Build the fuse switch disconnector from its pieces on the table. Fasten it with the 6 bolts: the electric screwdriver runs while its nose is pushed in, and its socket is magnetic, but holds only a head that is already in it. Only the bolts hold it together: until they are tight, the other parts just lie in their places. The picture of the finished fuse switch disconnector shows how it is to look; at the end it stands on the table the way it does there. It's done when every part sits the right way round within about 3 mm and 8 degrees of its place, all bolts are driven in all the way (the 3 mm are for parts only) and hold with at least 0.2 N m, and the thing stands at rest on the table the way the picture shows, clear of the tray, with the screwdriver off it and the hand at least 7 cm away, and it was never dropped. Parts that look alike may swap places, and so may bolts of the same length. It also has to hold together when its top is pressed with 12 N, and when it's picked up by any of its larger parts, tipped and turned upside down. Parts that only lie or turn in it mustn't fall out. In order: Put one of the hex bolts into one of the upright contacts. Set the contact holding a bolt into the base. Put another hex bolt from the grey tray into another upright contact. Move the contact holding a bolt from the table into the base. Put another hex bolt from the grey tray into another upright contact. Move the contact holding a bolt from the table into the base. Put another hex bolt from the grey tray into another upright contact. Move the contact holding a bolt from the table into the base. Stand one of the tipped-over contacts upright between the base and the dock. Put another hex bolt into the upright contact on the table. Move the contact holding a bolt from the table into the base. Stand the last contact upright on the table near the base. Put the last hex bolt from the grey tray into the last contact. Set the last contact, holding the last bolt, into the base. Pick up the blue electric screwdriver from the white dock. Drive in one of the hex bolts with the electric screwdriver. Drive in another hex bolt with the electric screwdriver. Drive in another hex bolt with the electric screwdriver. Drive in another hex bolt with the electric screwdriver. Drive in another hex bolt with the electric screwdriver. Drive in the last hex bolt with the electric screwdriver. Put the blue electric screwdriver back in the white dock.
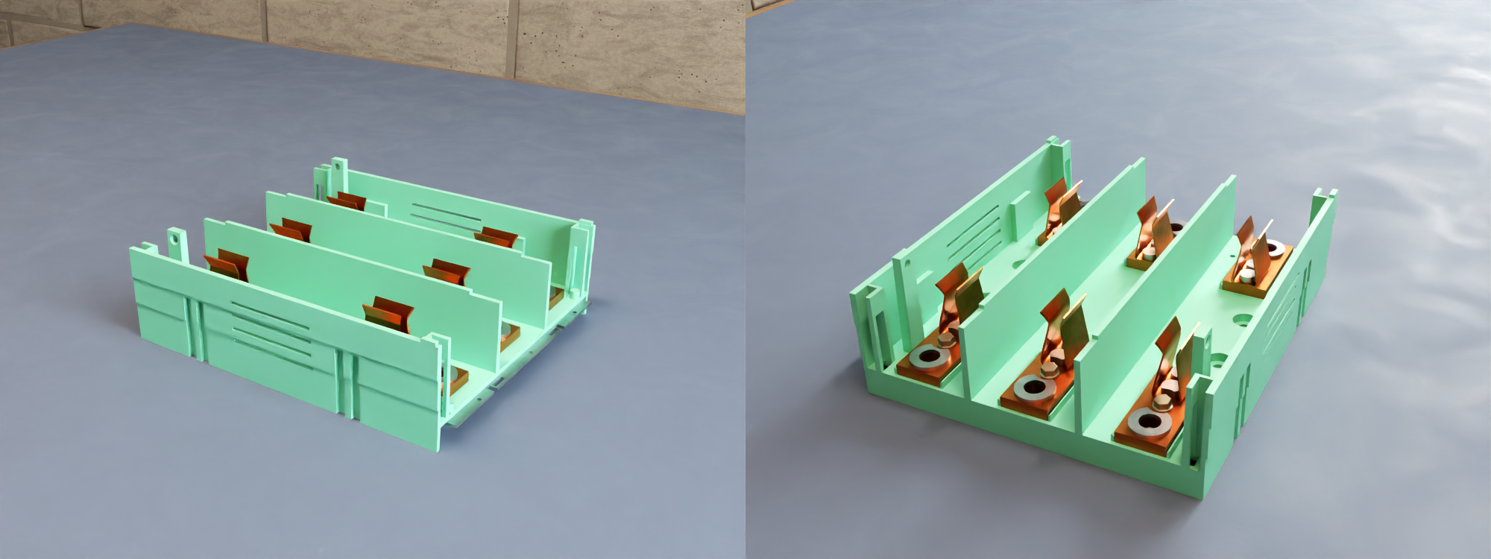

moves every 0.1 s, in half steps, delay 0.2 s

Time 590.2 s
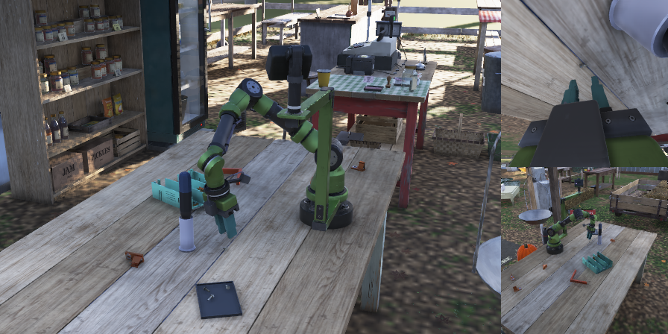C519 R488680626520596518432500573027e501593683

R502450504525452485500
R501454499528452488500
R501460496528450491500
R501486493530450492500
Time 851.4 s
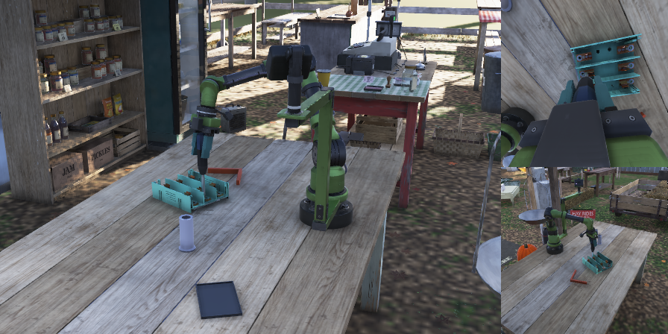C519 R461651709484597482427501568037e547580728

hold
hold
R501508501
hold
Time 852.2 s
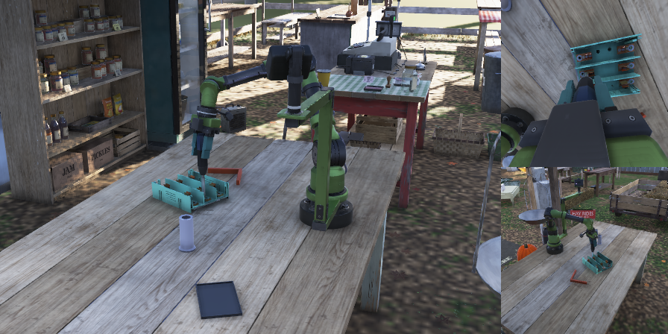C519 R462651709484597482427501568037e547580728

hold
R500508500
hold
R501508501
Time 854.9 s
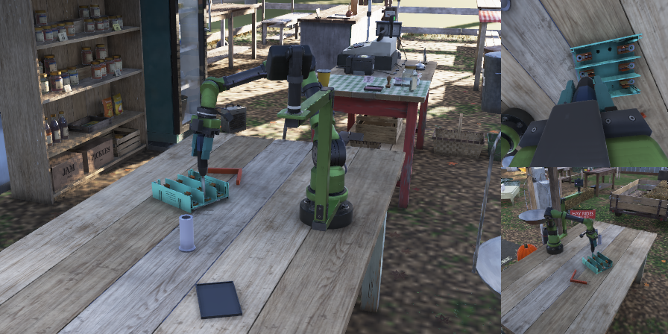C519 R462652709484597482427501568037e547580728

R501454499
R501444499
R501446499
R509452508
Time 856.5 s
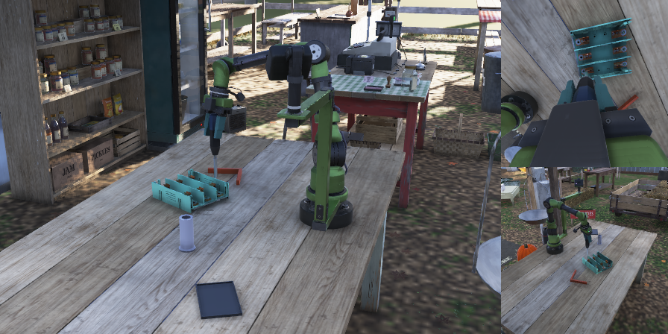C519 R471637719484597482427500568037e554566706

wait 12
R500502500
R501512499
R501526499e494500494
R501538499
R500540500e489502497
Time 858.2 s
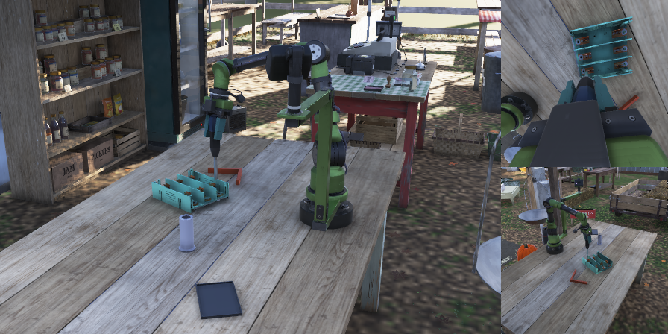C519 R471639718484597483427500569037e554566706

R500532503
R500518503
R501510501e494500494
R500506500
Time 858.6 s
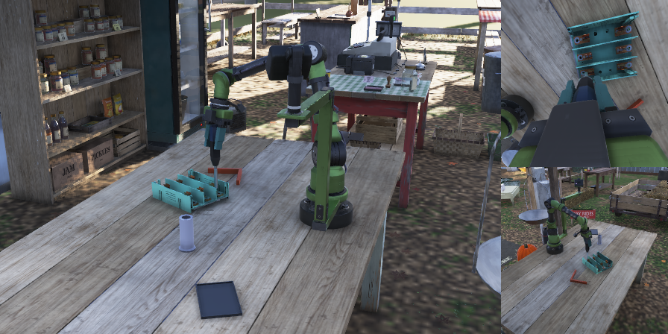C519 R471647719484597482427500568037e551567706

R500502500e494498492
R501502501
R499500499
hold
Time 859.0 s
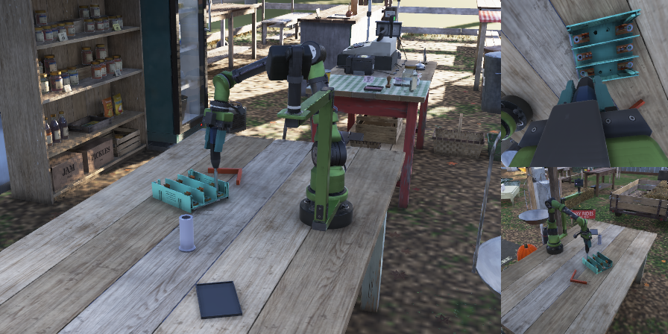C519 R472649719484597483427500568037e550566705

R497498500
R497498500
hold
R501500499
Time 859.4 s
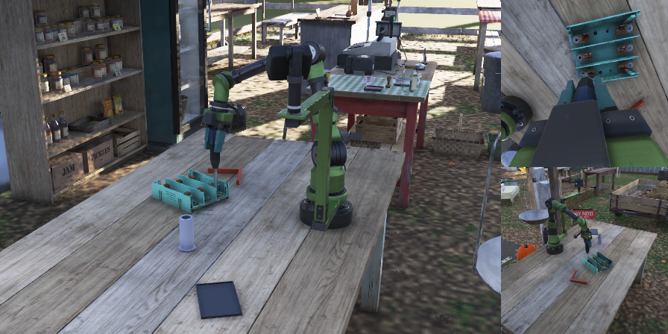C519 R471649719484597483427500568037e550567705

R503504500
R500508500
R500510500
R500510500
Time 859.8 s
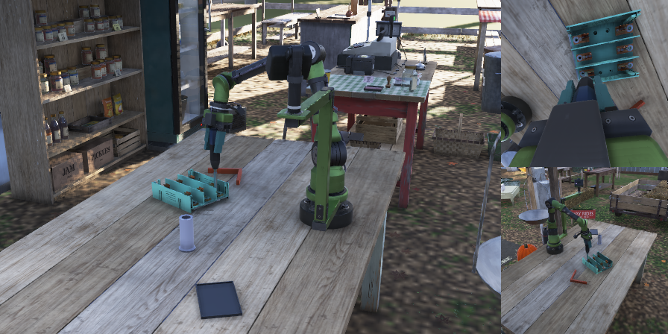C519 R471650719484597483427500568037e550567705

R500508500
hold
R500508500
hold
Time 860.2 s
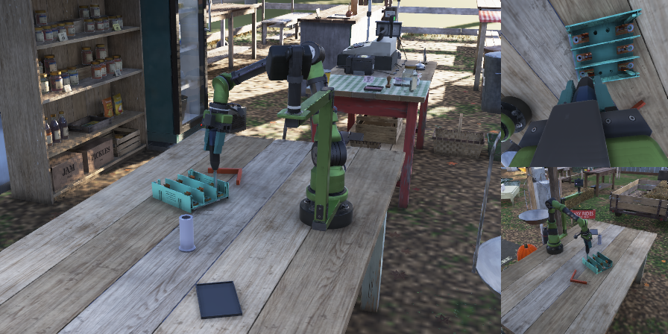C519 R471650719484597483427500569037e549567706

hold
hold
hold
hold
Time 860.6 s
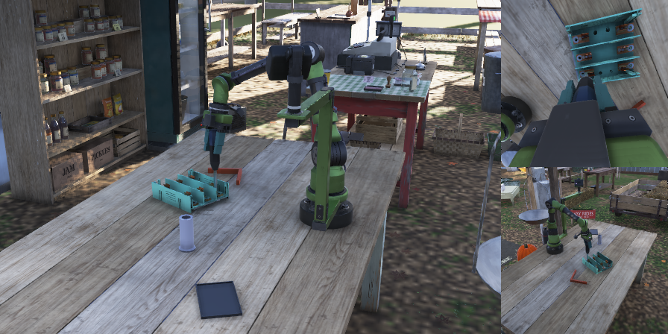C519 R471651719484597483427501569037e549567706

hold
hold
hold
R500508500
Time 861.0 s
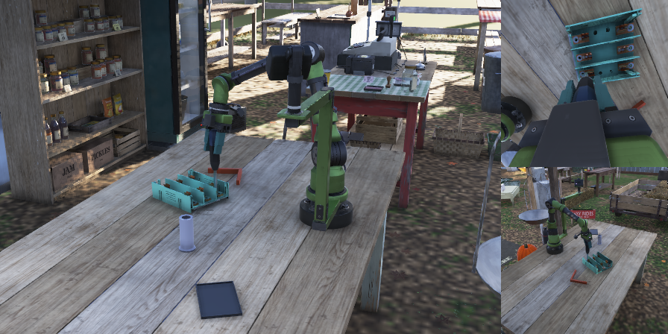C519 R471651719484597483427501569037e549567706

hold
hold
hold
hold
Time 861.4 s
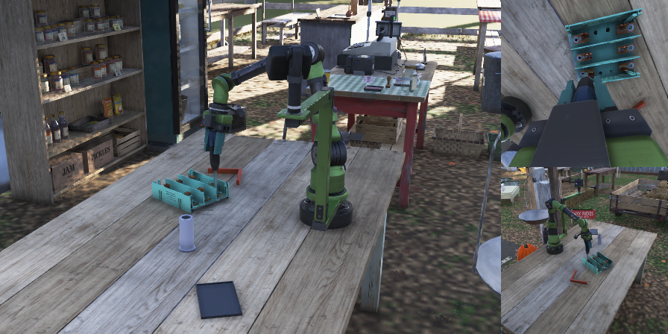C519 R471651719485597483427501569037e549567706

hold
hold
hold
hold
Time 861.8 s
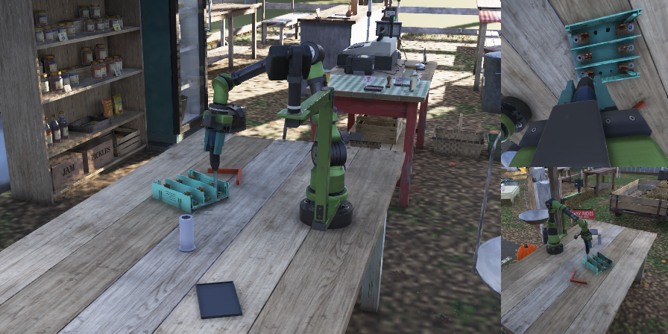C519 R471651719485597483427501569037e549567706

hold
R500506500
R500508500
hold
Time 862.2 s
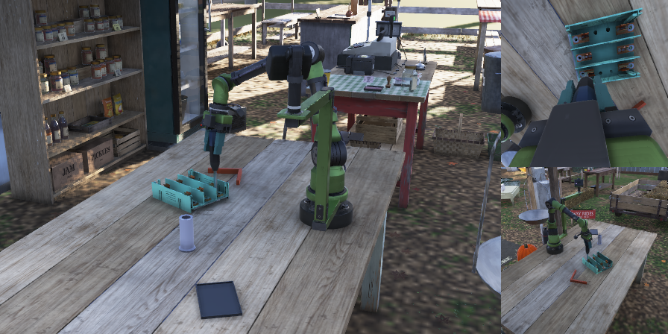C519 R471651719485597483427501569037e549567706

R501508501
hold
hold
R500506500
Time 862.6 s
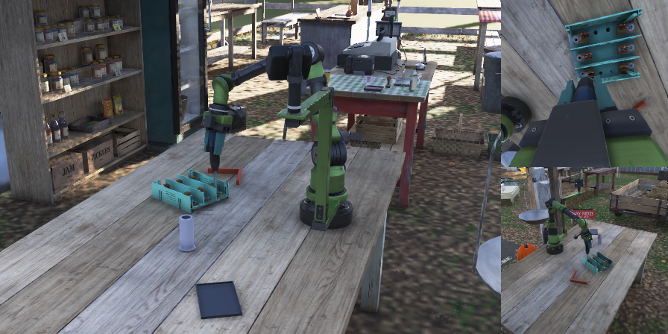C519 R471651719484597483427501568037e549567706

R500508500
hold
hold
hold
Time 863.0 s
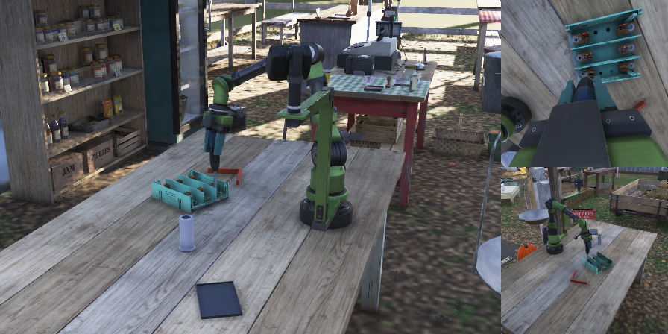C519 R471652719484597483427501568037e549567707

R500508500
hold
hold
R500508500
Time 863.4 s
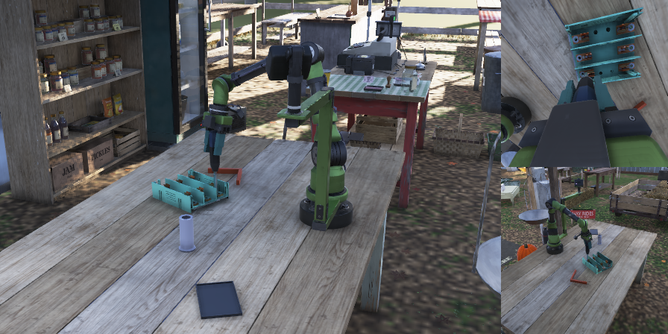C519 R471652719485597483427501568037e549567707

hold
hold
hold
hold
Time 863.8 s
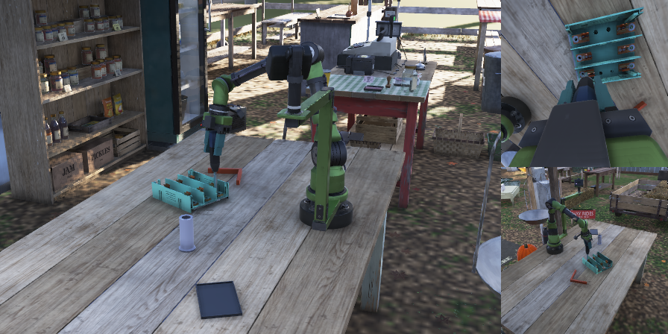C519 R471652719485597483427501568037e549567707

R500508500
hold
hold
hold
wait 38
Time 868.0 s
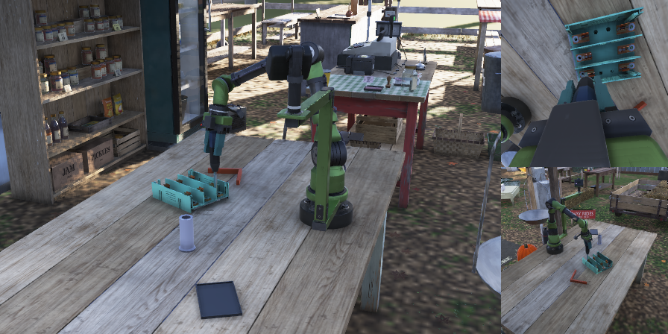C519 R471652719485597483427501569037e549567707

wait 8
R500506500
R500496500
R501484499
R501466499
R501444499
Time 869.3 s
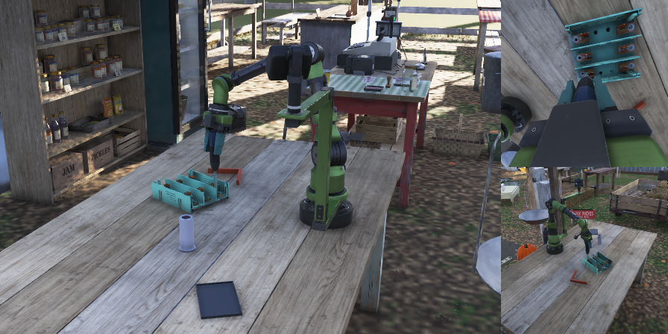C519 R471651719484597483427501568037e549567706

R501436501
R499438504
R479444522
R457454542
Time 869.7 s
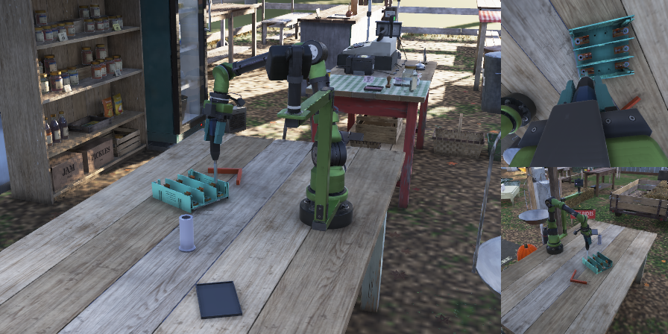C519 R471640719484597483427500568037e551565702

R438468557
R428480564
R428494564500500503500
R436504558500500503500
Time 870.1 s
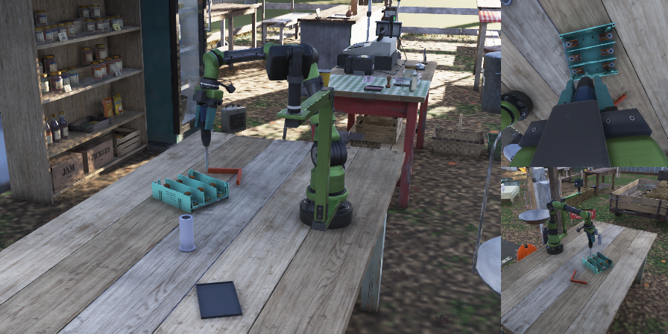C519 R461632728485597482427501568037e545569710

R452512545
R468514530
R483512515
R494508506
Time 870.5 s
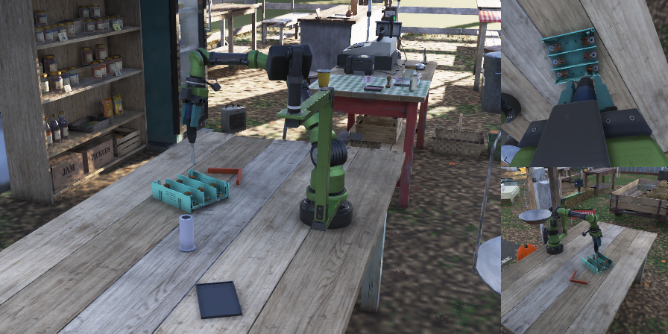C519 R449633739484597482427501568037e532580720

R499504501
hold
hold
hold
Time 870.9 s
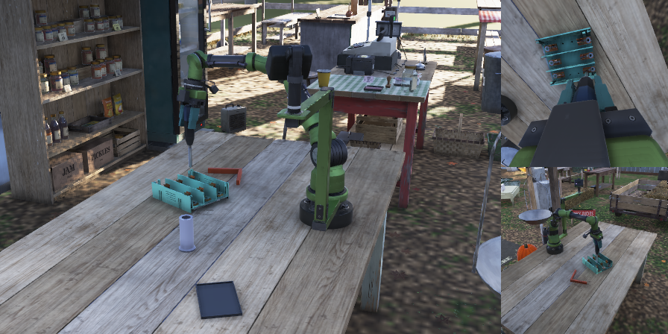C519 R448635741484597482427500568037e530582722

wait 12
R497502503
R489508509
R486522512
R490536510
R494544506
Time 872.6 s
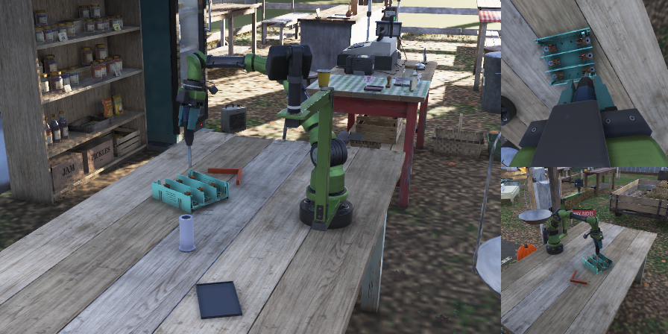C519 R447636741484597482427500568037e529583722

R499542501
R499532499
R499520499
R499510499
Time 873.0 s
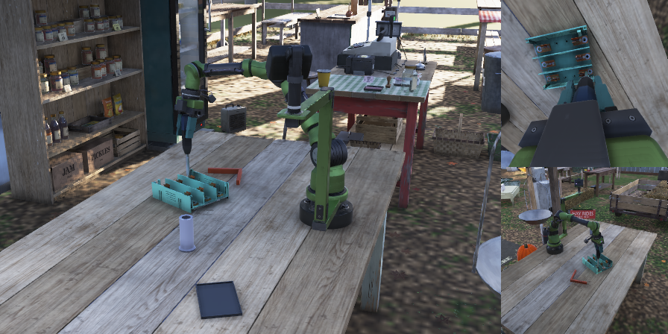C519 R445645743484597482427500568037e527586724

R500504500
R503502500
hold
R503500500
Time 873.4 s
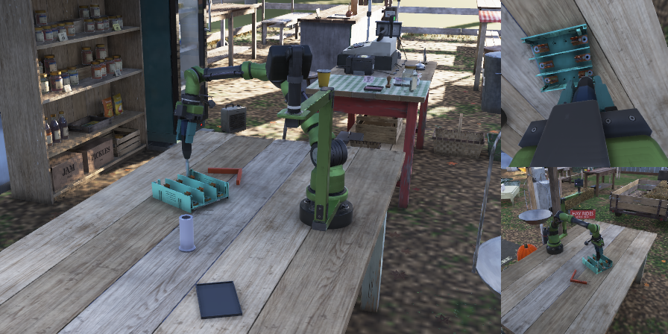C519 R445649742484597482427500568037e527586725

hold
R503502500
hold
R501504501
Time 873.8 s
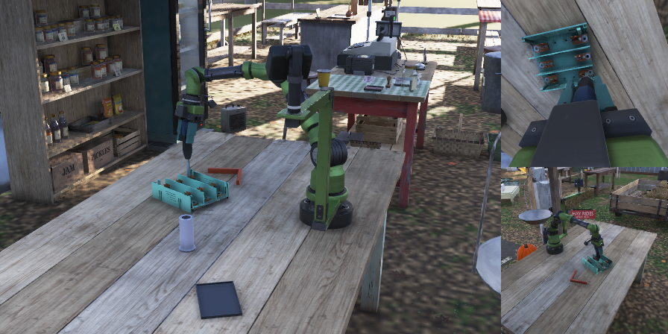C519 R446649742484597483427500568037e528586725

R500508500
R501512499
R501514499
hold
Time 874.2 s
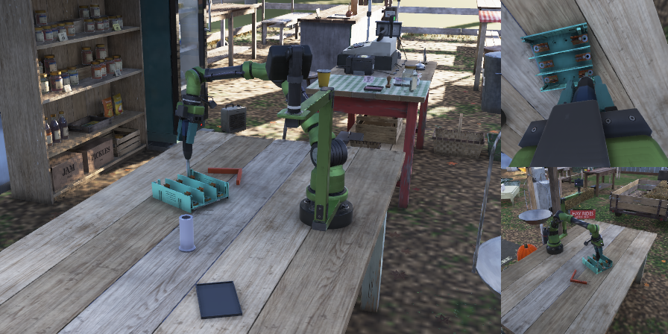C519 R446649743483597482427500568037e528586725

R500510500
hold
hold
hold
